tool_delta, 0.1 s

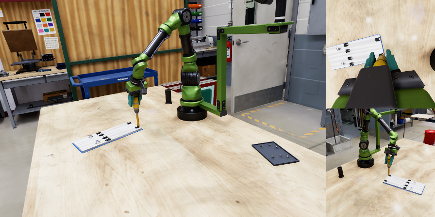R -172 333 1067, -26 90 34, 81 1 59, 33. Camera 473, -3 33 94, 100 8 0

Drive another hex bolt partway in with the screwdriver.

R500500500500500500467
